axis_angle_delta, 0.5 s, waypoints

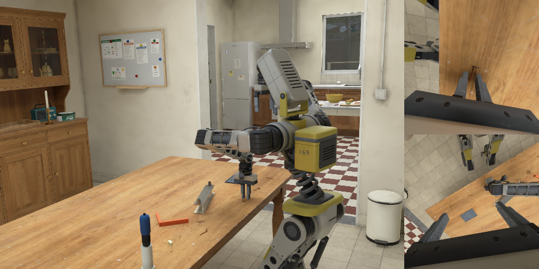R 309 -145 1223, 0 0 -100, 0 100 0, 110. L 331 -15 783, 0 0 -100, 97 23 0, 18. Base. Camera -894 1416 1481, 72 -67 -19, -69 -73 -4

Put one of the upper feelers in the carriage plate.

left position: 0.0 0.0 -1.2; rotation: -0.84 -0.52 0.18 0.1; gripper: 0.0
